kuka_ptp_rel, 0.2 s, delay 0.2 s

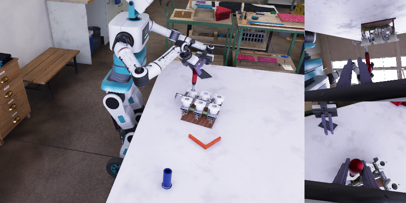R joints 70 57 -58 117 83 -70 7, 501 -141 264, 40 47 -79, 77 -64 0, 34. L joints 58 30 -62 47 -37 94 78, 498 96 180, -31 -94 -16, 95 -31 0, 19. Torso joints 362. Base. Camera 501 -1699 1041, -15 82 -55, 98 19 2

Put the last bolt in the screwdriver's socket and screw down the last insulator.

R: GRIP(0.2)
